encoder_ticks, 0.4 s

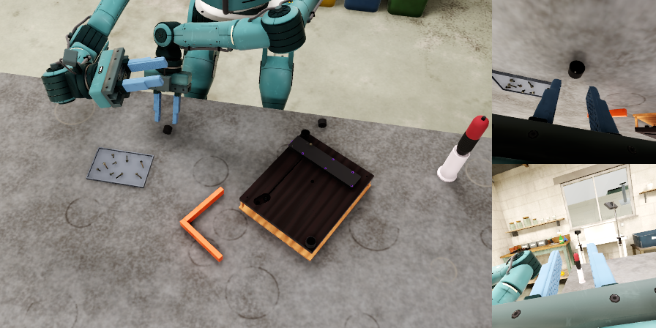R joints 67 18 -28 65 -45 70 -60, 565 -45 1138, -8 96 26, 100 9 0, 35. L joints 100 -8 -108 100 -119 82 -66, 427 -108 812, 60 1 -80, -1 100 1, 35. Torso joints 257. Base. Camera 1177 222 1830, -53 -9 -84, -17 99 0
2816,2255,1731,2790,1539,2845,1364,35,3191,1957,819,3180,694,2981,1297,35,257,0,0,2048

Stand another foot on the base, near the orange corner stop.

2815,2255,1732,2792,1539,2844,1364,35,3183,1954,809,3178,686,2977,1302,35,257,0,0,2048
